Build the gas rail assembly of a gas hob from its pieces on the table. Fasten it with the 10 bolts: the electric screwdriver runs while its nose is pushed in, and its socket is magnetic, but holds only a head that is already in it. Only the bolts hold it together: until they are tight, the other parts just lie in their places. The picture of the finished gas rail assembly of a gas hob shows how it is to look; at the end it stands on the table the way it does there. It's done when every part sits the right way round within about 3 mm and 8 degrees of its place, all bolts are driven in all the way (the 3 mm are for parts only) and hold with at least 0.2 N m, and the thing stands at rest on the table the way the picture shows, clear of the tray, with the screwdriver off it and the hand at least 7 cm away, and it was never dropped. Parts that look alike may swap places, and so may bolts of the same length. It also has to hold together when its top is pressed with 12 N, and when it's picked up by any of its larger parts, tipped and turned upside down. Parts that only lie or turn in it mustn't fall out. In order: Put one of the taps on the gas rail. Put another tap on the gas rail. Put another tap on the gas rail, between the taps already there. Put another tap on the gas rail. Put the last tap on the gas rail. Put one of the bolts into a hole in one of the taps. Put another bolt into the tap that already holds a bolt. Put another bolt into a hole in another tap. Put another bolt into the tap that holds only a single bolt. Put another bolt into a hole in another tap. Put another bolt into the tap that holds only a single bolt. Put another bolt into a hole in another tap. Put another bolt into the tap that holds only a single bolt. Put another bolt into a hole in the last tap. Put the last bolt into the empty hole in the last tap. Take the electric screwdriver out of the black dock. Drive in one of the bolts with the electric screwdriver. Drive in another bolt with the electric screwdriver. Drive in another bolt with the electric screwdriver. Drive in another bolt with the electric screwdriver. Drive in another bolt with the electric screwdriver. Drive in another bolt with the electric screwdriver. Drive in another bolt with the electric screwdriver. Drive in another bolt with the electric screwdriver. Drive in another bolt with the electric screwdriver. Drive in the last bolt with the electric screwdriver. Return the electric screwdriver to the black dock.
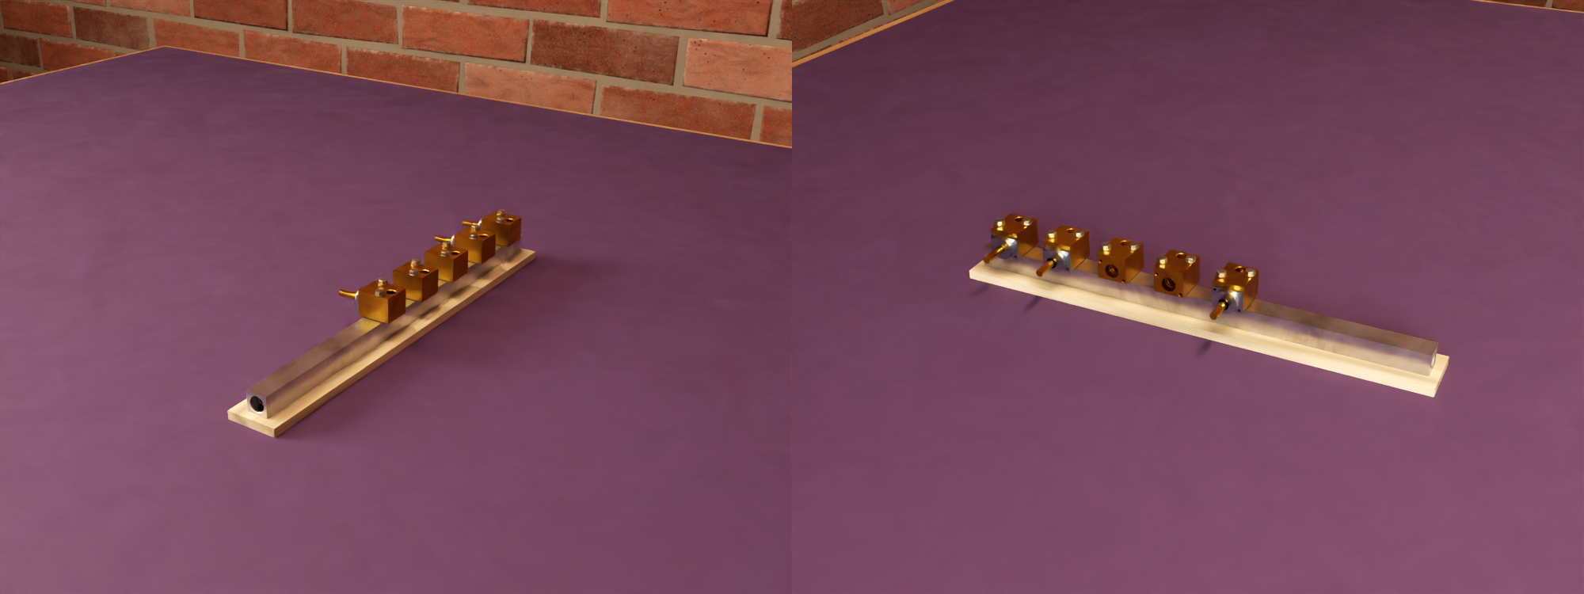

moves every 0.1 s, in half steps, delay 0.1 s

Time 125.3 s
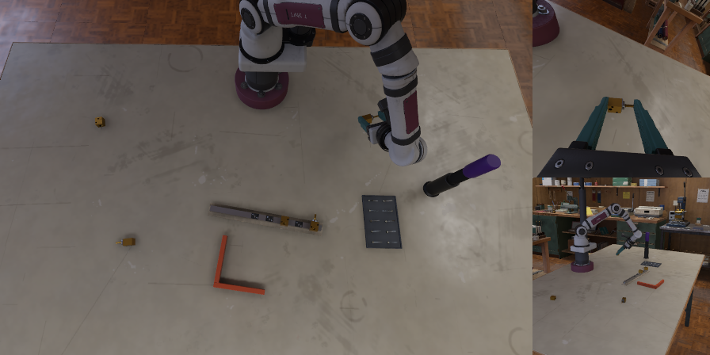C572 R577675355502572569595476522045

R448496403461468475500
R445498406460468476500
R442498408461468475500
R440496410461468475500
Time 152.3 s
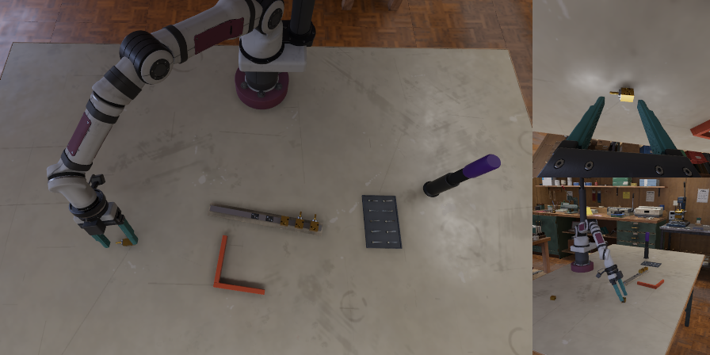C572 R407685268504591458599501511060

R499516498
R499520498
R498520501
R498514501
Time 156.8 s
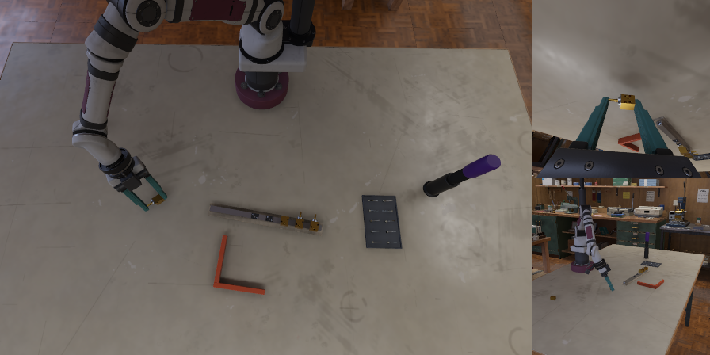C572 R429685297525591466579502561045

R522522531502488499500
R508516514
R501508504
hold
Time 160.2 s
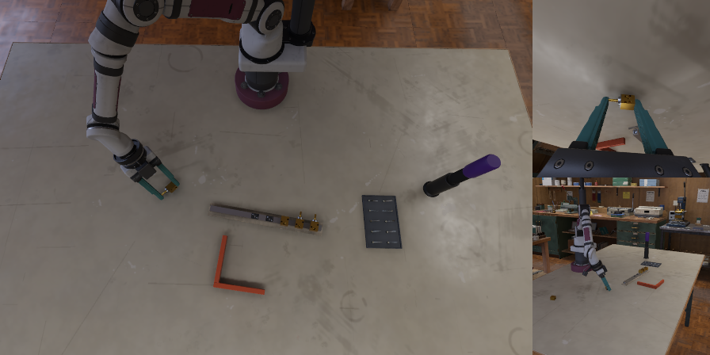C572 R434689305529591470572500570045

R500504500500498500514
hold
R500502500500500500500
hold
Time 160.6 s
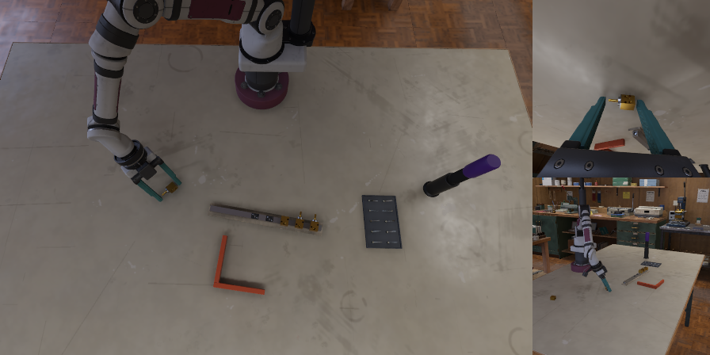C572 R434690305530591470571500570059

hold
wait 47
R500500500500500500504
R500500500505500506500
R498500501512500511497
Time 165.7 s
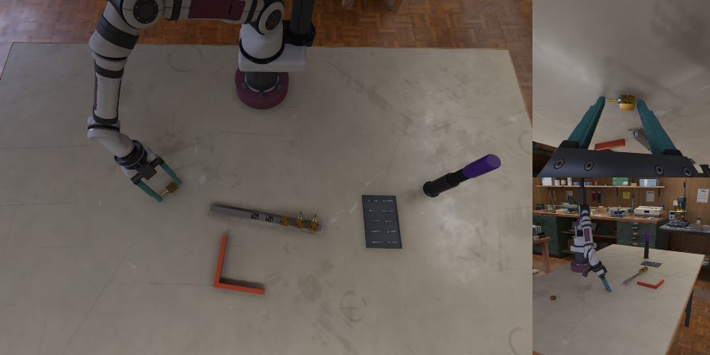C572 R434690305529591470571500570063

R500500503521500519500
R500500503530500527500
R498498501534500532500
R497498503534500532500
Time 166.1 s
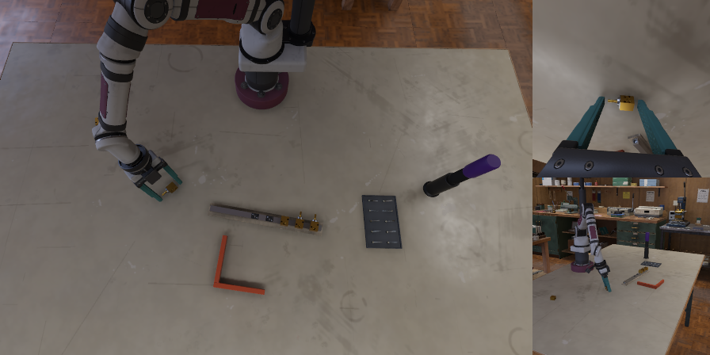C572 R434690305516597484571500570060

R497500503535500534500
R498500501537500537500
R498500501539500538500
R497500503540500540500
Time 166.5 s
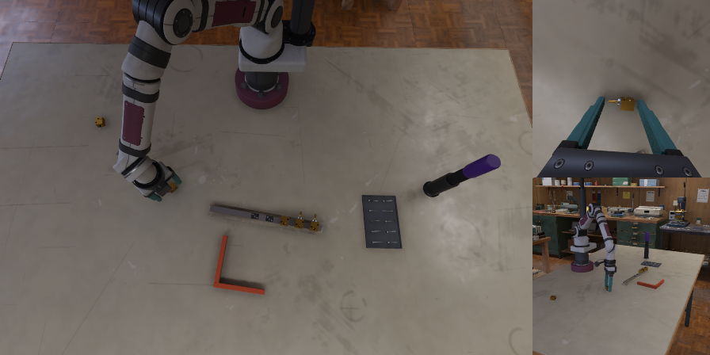C572 R433690306492599509571499570060

R497500503540500540500
R497500503540500540500
R498500504540500540500
R498498504537500540500
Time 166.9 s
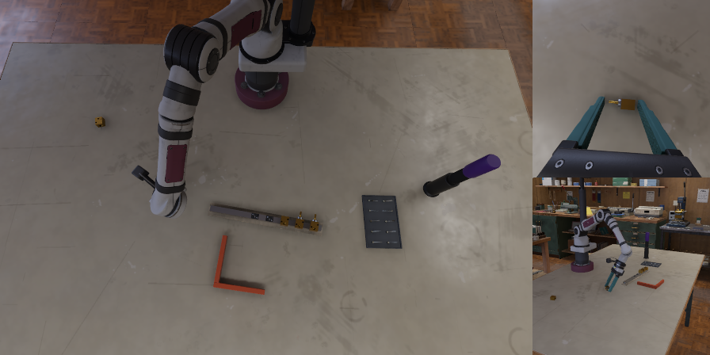C572 R432690306465586537571499570060

R498500504529500530500
R498500504521500519500
R500500503510500510500
hold
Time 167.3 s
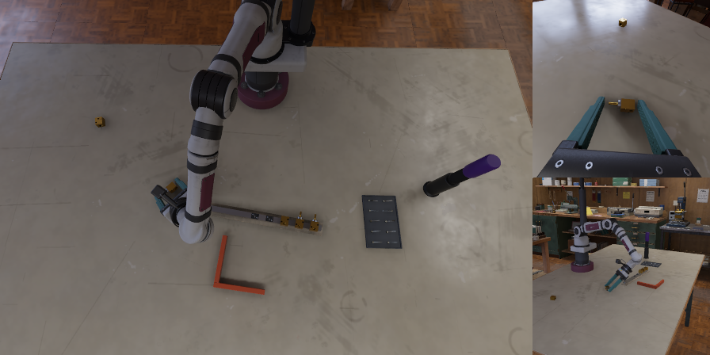C572 R431689307448566553571500570060

hold
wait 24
R498500501500500500460
R498500501500500500460
R500500500500500500460
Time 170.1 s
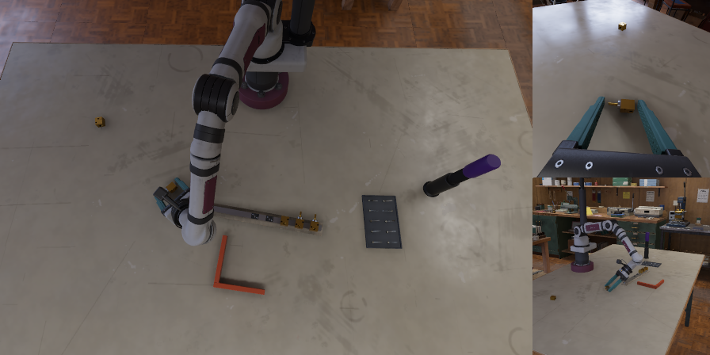C572 R431689307447565554571500570060

R502500499500500500460
R500500500500500500490
R500500500500500500490
R500500500500500500490
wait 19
R500498500
R500492500
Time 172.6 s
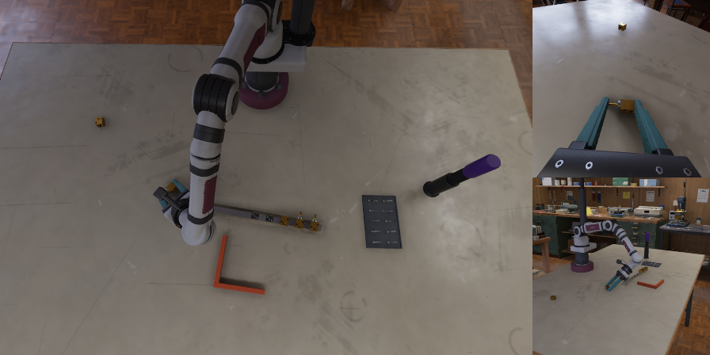C572 R431689307447565554571500570045

R506476498498504501500
R515458496493510503500
R525456493482520509500
R534466491474530516500
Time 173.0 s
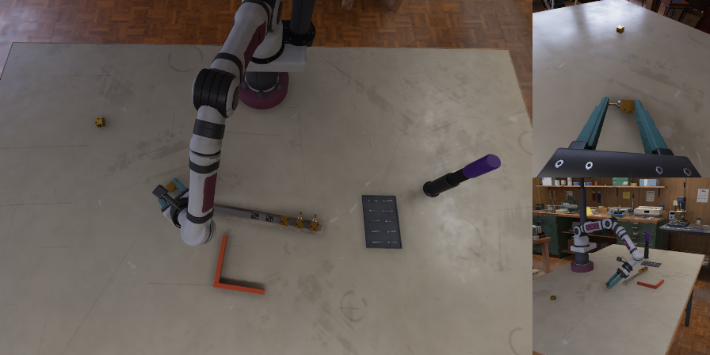C572 R433684307448566554573503568045

R540478489468536518500
R540484489467538516500
R540486489467538516500
R541488490467538516500
